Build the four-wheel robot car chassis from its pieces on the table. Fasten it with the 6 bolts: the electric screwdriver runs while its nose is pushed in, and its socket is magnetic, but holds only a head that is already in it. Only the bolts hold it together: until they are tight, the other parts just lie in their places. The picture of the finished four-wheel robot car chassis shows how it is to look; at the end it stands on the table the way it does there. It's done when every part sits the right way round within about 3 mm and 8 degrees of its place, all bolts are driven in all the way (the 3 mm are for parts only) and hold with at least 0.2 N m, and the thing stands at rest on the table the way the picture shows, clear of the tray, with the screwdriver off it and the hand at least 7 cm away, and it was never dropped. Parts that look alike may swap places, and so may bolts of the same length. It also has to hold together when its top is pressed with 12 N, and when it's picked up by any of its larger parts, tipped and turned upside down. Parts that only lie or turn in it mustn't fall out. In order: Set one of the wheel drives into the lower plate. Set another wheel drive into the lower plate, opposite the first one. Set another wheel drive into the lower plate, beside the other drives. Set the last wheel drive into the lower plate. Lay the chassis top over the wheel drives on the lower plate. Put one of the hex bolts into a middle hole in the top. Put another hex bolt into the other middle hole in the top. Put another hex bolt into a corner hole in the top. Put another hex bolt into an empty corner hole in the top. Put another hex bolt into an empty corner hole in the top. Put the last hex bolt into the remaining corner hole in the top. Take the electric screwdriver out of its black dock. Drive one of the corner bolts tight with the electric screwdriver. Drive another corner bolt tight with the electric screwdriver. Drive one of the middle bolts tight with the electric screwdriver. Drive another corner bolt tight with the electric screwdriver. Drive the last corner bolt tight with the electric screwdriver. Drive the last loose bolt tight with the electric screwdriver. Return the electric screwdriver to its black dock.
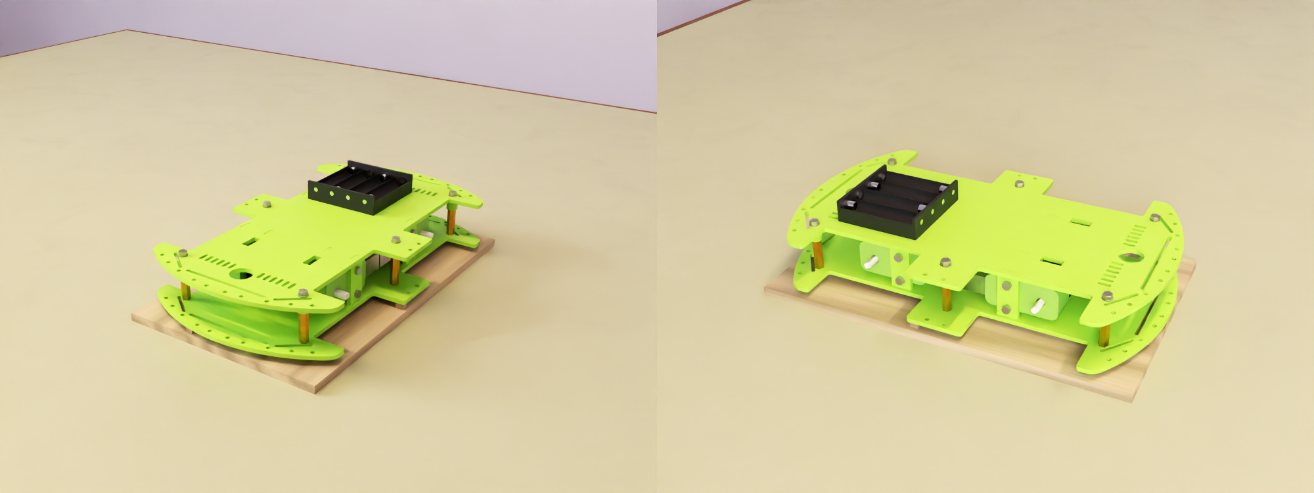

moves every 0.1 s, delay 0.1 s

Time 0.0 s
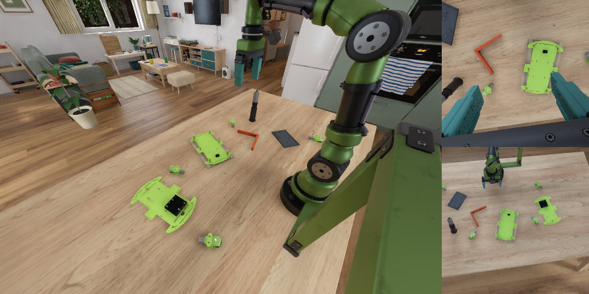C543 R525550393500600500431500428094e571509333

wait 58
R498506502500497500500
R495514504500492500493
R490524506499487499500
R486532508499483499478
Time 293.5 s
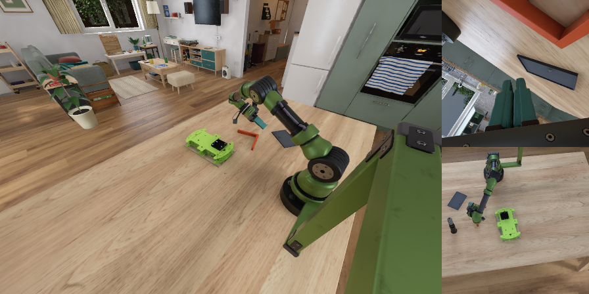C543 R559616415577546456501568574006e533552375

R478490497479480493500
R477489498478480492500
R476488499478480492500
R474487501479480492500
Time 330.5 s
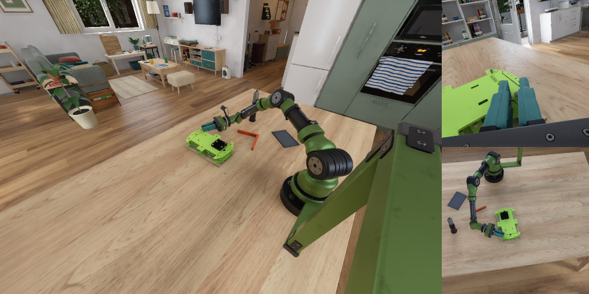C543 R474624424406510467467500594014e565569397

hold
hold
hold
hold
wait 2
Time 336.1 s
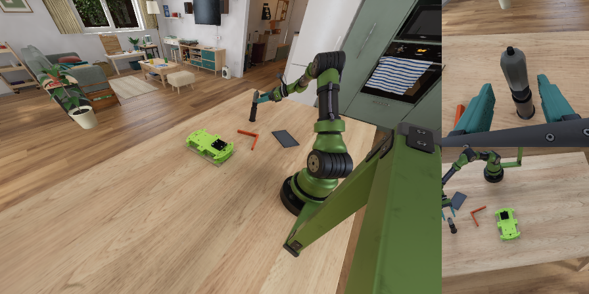C543 R560600466424550542548500588060e584532378

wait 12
R499500500
R497502502501503500500
R495505505501507500500
R491508508500508500500
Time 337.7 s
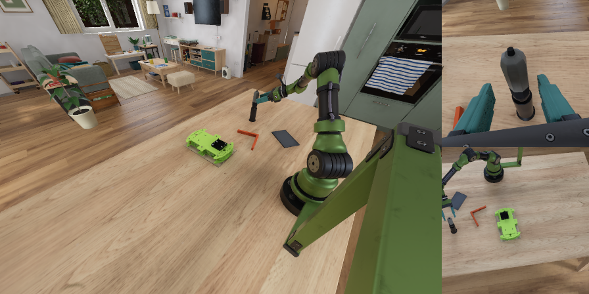C543 R559601467426550546552499585060e583531378

R488510510499507500500
R487510509
R489508508
R492505505
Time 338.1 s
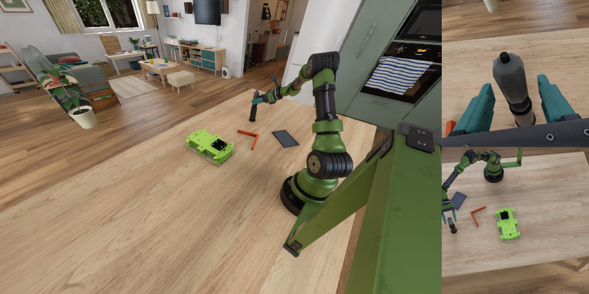C543 R554605471429550550557500582060e580533380

R496503503
R499501502
hold
R500500500
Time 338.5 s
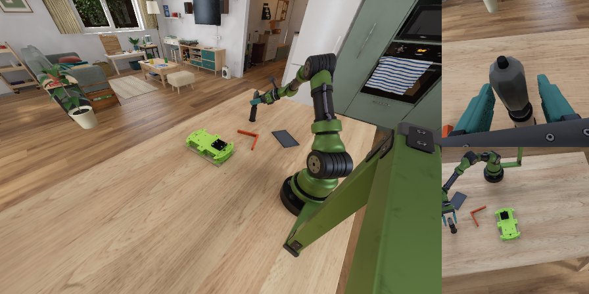C543 R553606472429550550557500582060e579534380

R500500500500500500460
R500500500501500500460
R500500500501500500460
R500500500500500500500
hold
R500500500500500500460
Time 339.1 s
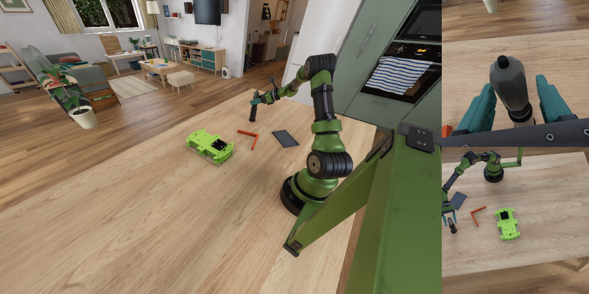C543 R553605472429550550557499582042e579534380

R500500500500500500464
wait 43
R500497500
R499493500
R499487500
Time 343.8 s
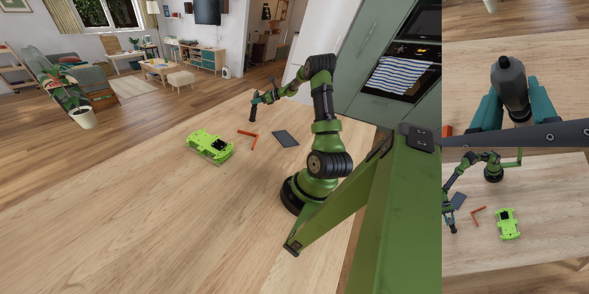C543 R553605472429550550558500582036e579533380

R499481500
R500473500
R500466499
R500458498500499500500
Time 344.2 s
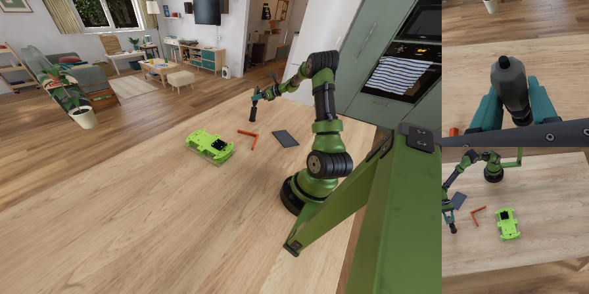C543 R553596472429550550558500582036e579529376

R500452497501497499500
R497460488503490495500
R492476476506481491500
R489491470507475489500
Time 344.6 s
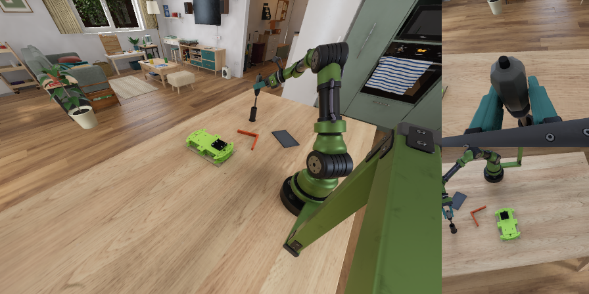C543 R552579468427553544549494587036e578524370

R490500469508473488500
R490504469508473488500
R490506470508473488500
R491508472508473488500
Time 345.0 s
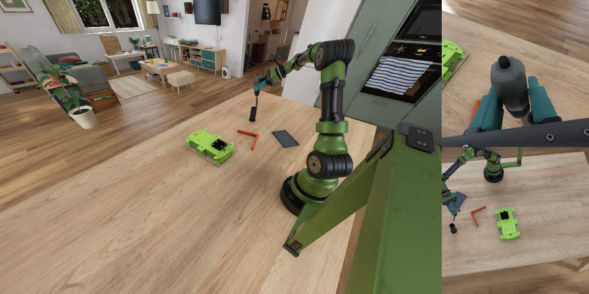C543 R547579455425563522510478597036e579523368

R492509473508473489500
R493508474507472489500
R493508475507472489500
R493508475507472489500
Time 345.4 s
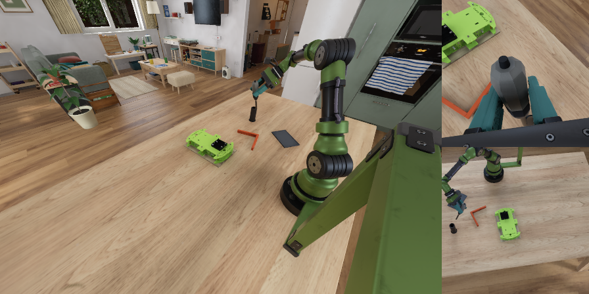C543 R544582444433574500467470590036e577523368

R494508475507472489500
R495507476507472489500
R496507478507473490500
R495506479506473490500
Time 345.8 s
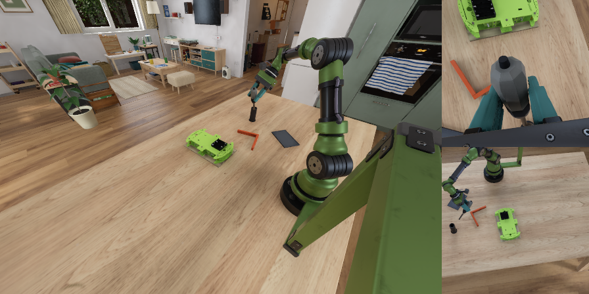C543 R542586434447584486434470569036e575522367

R496506479505473489500
R496505480506472489500
R497504482506472490500
R497504484505472490500
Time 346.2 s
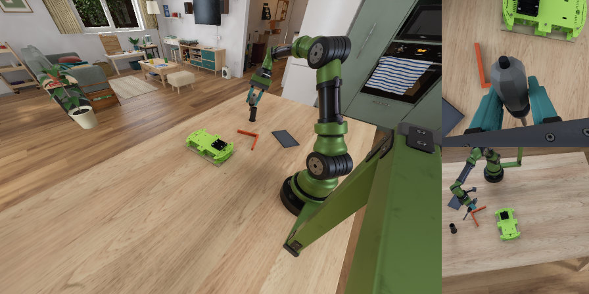C543 R539589425473593476406480529036e570520364

R497504485504473489500
R497503485504473489500
R497502486504473489500
R497501487504472490500
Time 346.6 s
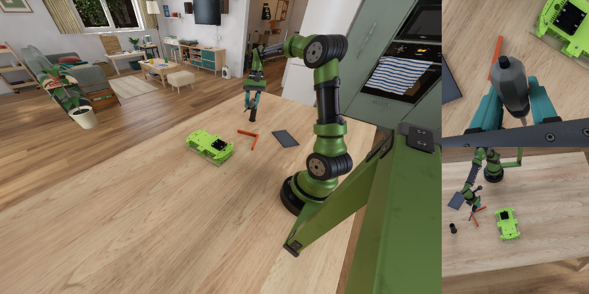C543 R538591418499597476401495488036e566519361

R496500487504472490500
R496500489504472489500
R496500490503473489500
R496499491502473489500
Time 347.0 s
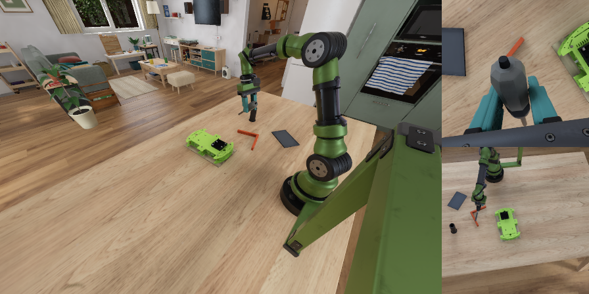C543 R536591413523596486415512448036e562518356

R496497492503473489500
R495497492503472489500
R494496493502472489500
R493496493502473489500
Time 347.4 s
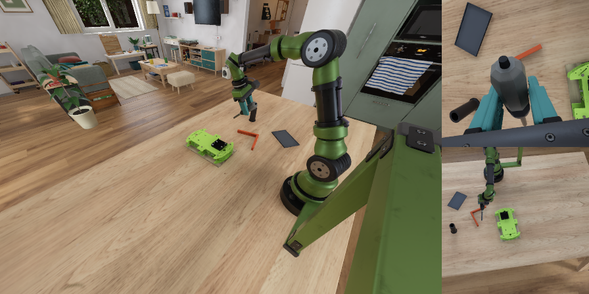C543 R535591410539592500442525423036e560517352

R493497494502473489500
R493497495502473488500
R492496495502473488500
R491495495502473488500
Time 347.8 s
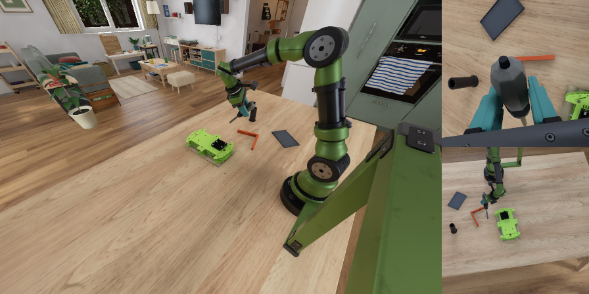C543 R531589407551582524488535407036e558515346

R491495495502473488500
R490495495502473488500
R489494494502473488500
R489494495502473488500
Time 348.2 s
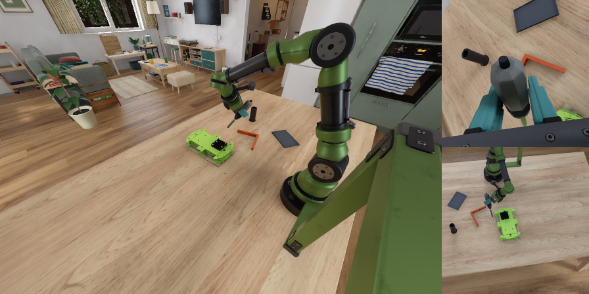C543 R527587405551572547532535412036e558513341

R489495495502473487500
R488494495502474487500
R488494494502474487500
R489494494502473487500
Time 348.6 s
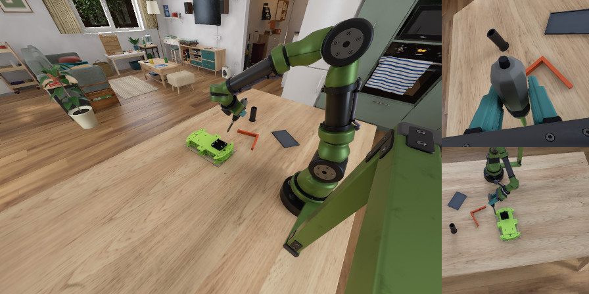C543 R523585403542563565566529430036e560512337

R488494494502473487500
R487494494502474487500
R487496493502474487500
R487503493502477488500
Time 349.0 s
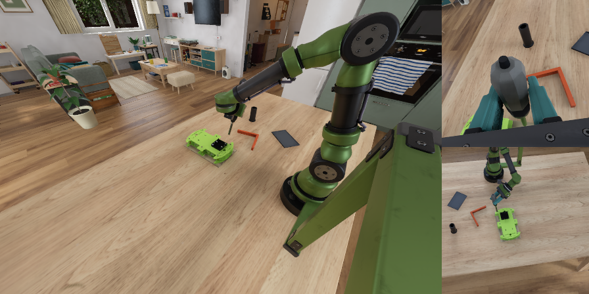C543 R517583401522553582594512467036e566509330

R489511494501480490500
R492518497501488494500
R497520499
R499514499500499499500
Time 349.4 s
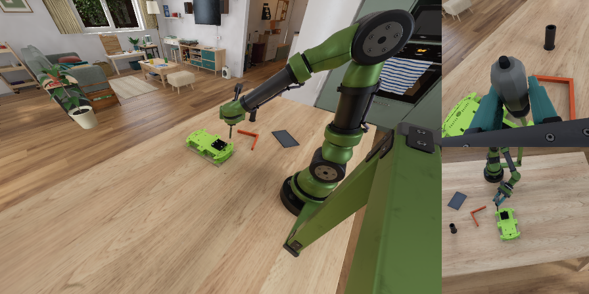C543 R513588399508549587600500491036e564510331

hold
R500500500
hold
hold
hold
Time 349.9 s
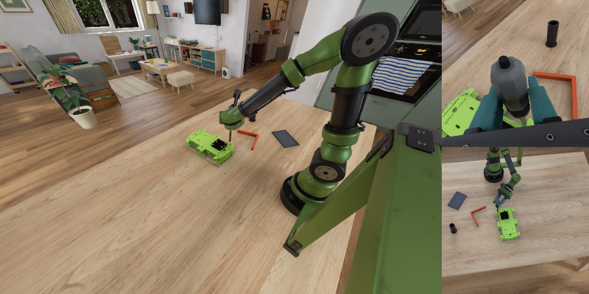C543 R512591399508550586600500491036e563510332

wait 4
R501500498
R502502495
R502503494
R501502496
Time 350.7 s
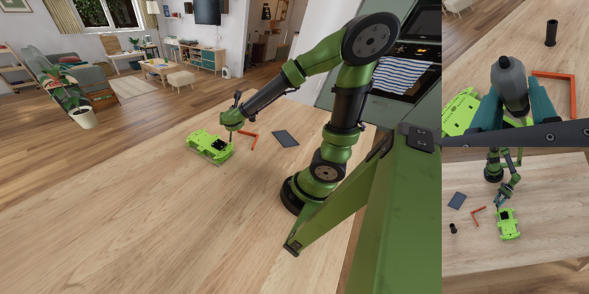C543 R513592397508550587600500491036e563510332

R500502497
R500502498
R500502499
R500502499
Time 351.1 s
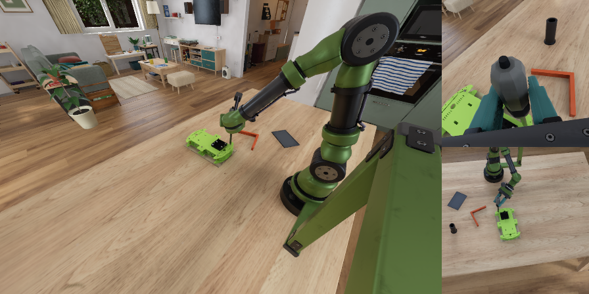C543 R513593396508550587600500491036e563510332

R501501499
R502501500
R501501502
R499501502
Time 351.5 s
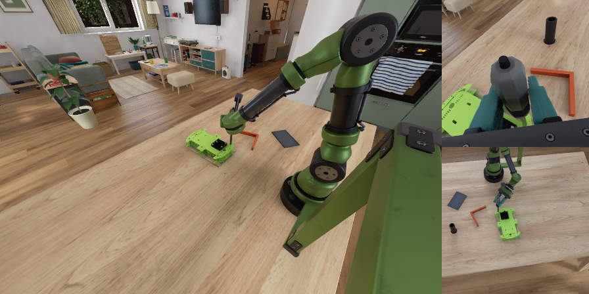C543 R513593396508550587600500492036e563510332

R498501500
R499501497
R500502497
R503502499
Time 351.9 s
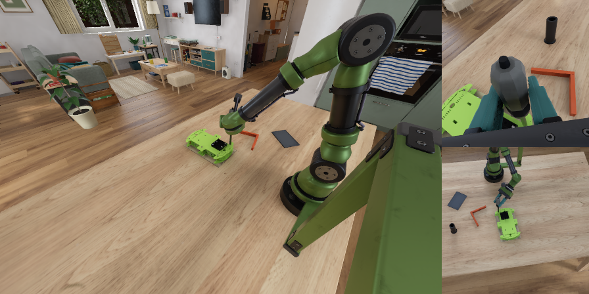C543 R513594396508549587600500491036e562510332

hold
R502502502
R501502502
R500502501
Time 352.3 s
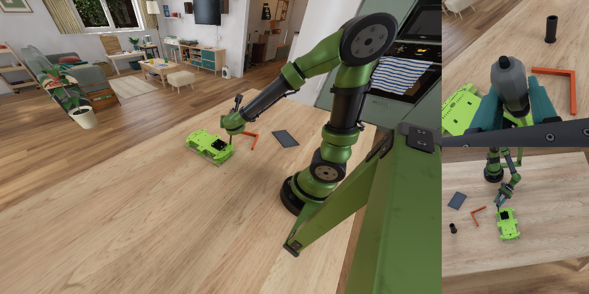C543 R513594396507550586600501492036e563510332

R500503501
hold
R501504501
R501505501
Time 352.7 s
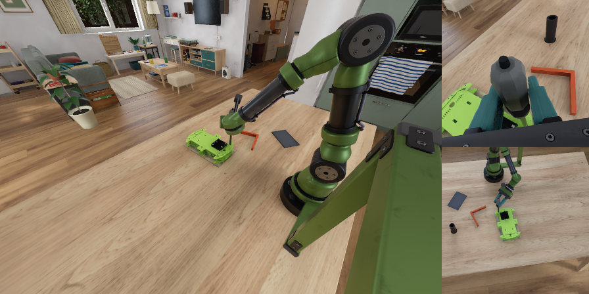C543 R513594396507550586600500491036e562511332

R501505501
hold
R501505501
hold
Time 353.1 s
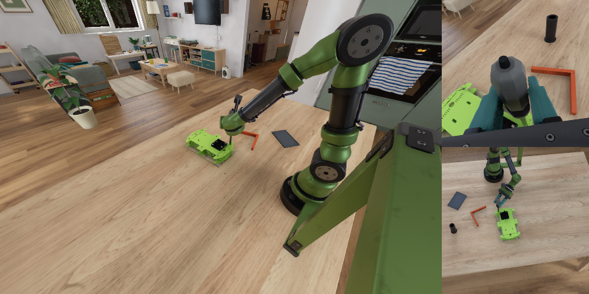C543 R513595396507550586600500491036e562511333

hold
R501506501
hold
hold
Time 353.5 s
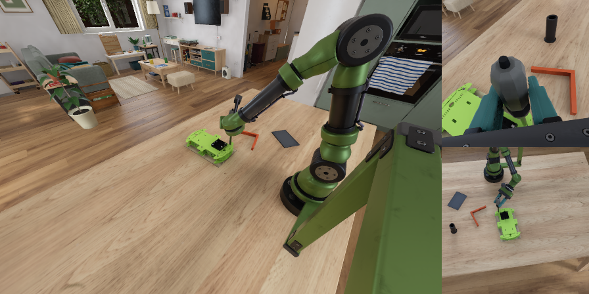C543 R513595396508550587600500491036e562511333

R501506502
hold
R501507502
hold
R501507501
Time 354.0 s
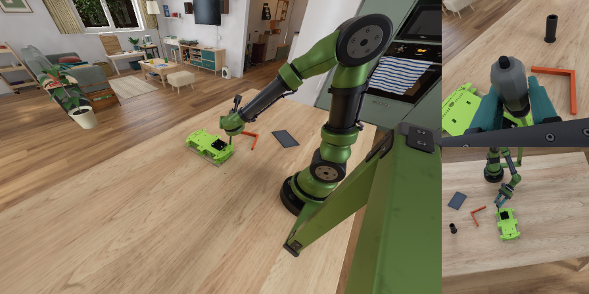C543 R513595396508550586600500491036e562511333

hold
hold
hold
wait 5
R501508501
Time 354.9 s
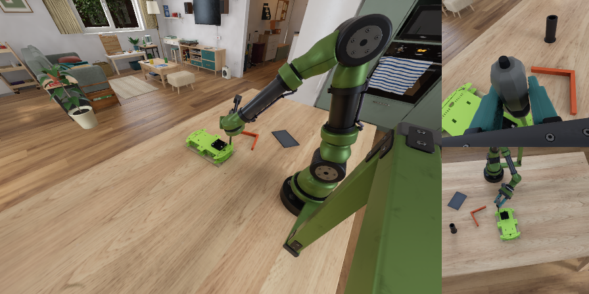C543 R513595396508550587600500491036e561511333

hold
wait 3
R502508502
hold
hold
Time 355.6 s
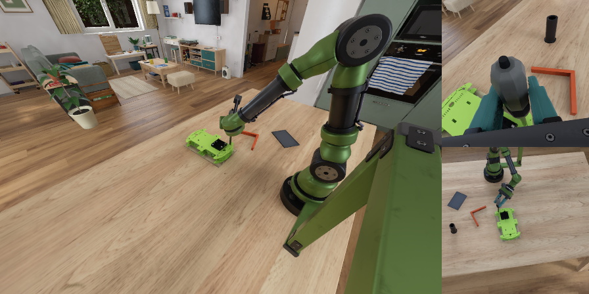C543 R513595396508550587600500491036e562511333

hold
hold
R501509501
hold
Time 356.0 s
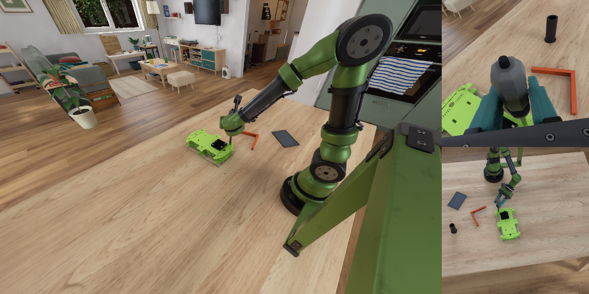C543 R513595396508549587600500491036e561511333

hold
hold
hold
hold
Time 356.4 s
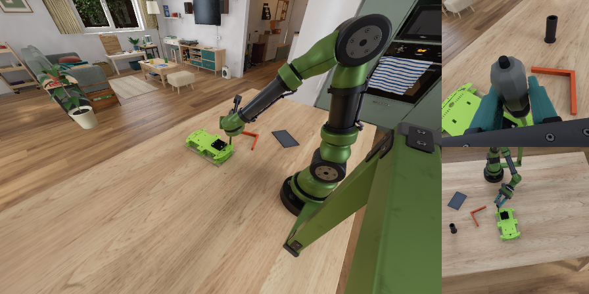C543 R513595396508549587600500491036e561511333

hold
hold
hold
R502507501
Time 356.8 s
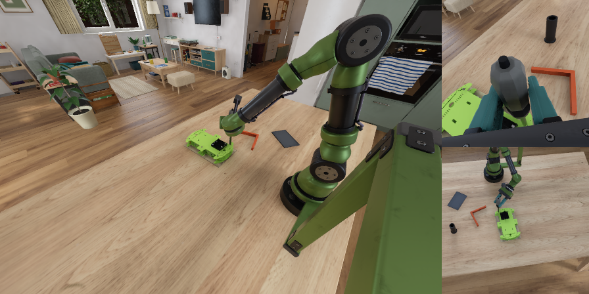C543 R513595396508549587600500491036e561511333

R502505501
R501504501499498500500
R501503501499496500500
R500502501500496500500
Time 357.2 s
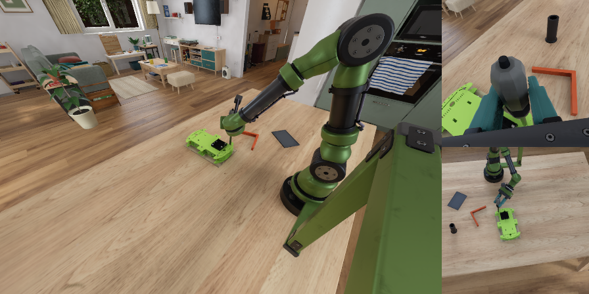C543 R513595396505549587600500494036e563510332

R500501501500496499500
R500499501
R501498501500499500500
R501495502
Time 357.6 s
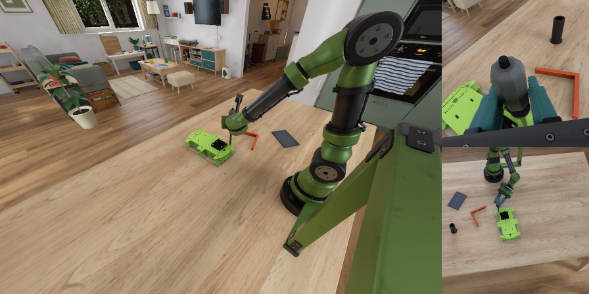C543 R513594396502550587600500498036e564510331

R501493503
R500493503
hold
R500498500
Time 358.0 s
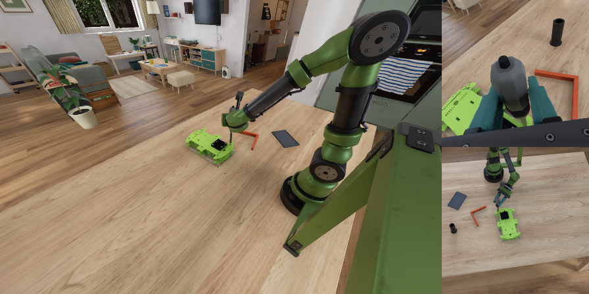C543 R513592397502550587600500498036e566509330

hold
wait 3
R500499501500501500500
R500498502500503499500
R500498502500504499500
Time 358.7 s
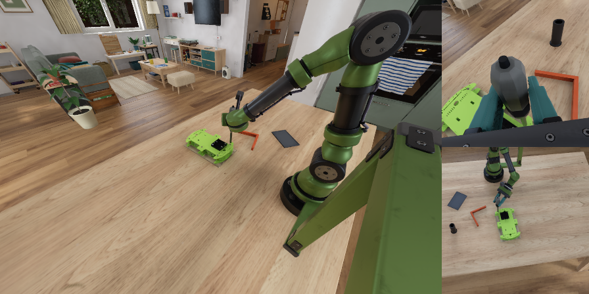C543 R513592397503550587600500497036e565510331

R499498502500504499500
R499498502500503499500
hold
hold
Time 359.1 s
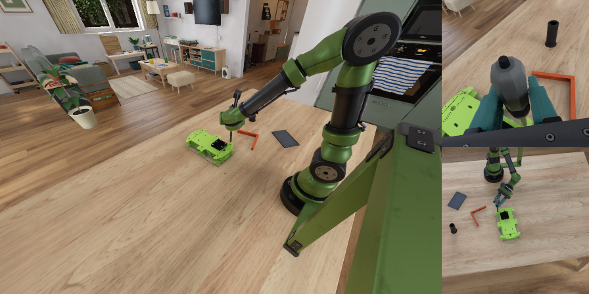C543 R513591398508550586600498492036e564510332

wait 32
R500500500
R500501498
R499502496
R499503495
R500503497
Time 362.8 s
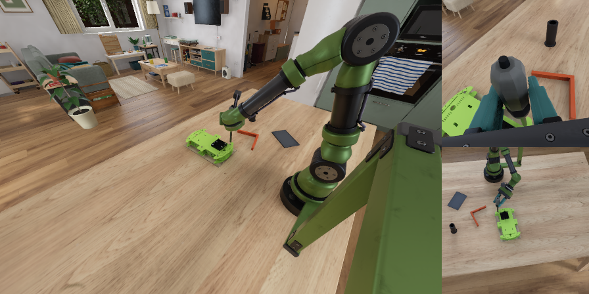C543 R513592397508550586600498492036e563510332

R500502498
R499502499
R499502499
R500501499
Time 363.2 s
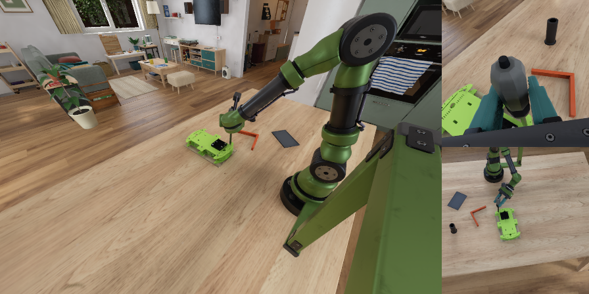C543 R512593396508550586600498492036e562510332

R502501500
R502501501
R500500502
R498500502
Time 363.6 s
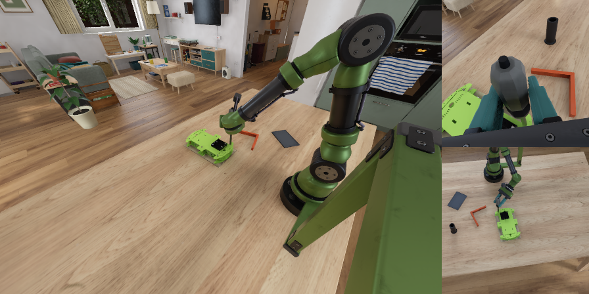C543 R513593397508550586600498492036e562510332

R498501500
R499501498
R501502497
R503502498
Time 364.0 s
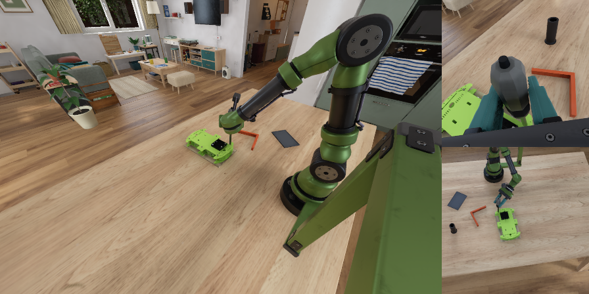C543 R512594397508550586600498492036e562511333

R503502501
R502503503
R501503502500501499500
R500503501
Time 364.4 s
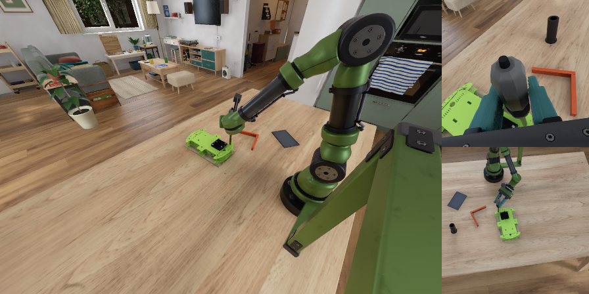C543 R513594396507550586600499492036e562510332

hold
R501503500
R501504500
R501505500
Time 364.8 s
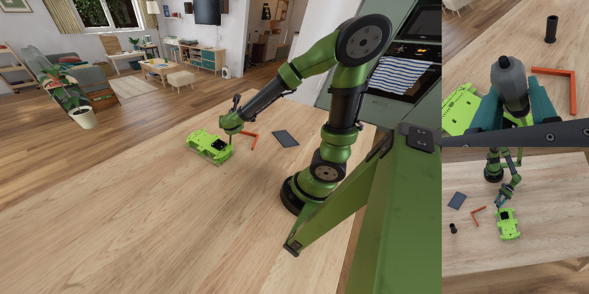C543 R512594396508550586600499492036e561511333

R501505501
R501505501
hold
hold
